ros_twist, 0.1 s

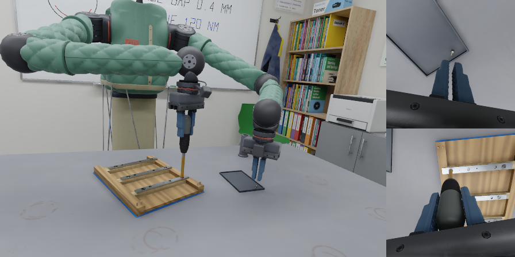R 778 69 181, 0 0 -100, 50 -87 0, 31. L 852 299 49, 2 -3 -100, 74 67 -1, 7. Camera 1452 -152 362, -91 33 -23, 33 94 7

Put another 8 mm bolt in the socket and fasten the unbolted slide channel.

right_twist: {linear: {x: -0.002, y: 0.000, z: -0.007}, angular: {x: 0.00, y: 0.00, z: 0.00}}
right_gripper: {position: 0.000}
left_twist: {linear: {x: 0.000, y: 0.000, z: 0.000}, angular: {x: 0.00, y: 0.00, z: 0.00}}
left_gripper: {position: 0.009}
